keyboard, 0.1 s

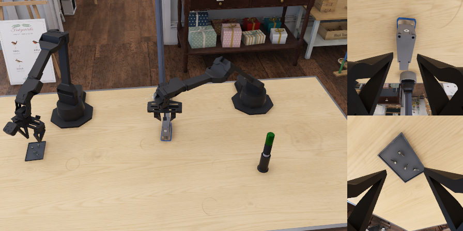R -626 1077 1118, -3 100 -7, 91 0 -42, 66. L -41 1040 1212, 2 94 33, -100 0 4, 42. Camera 1152, 0 64 76, 100 0 0

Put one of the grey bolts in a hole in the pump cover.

R> a1 f1 s1 e2 x16
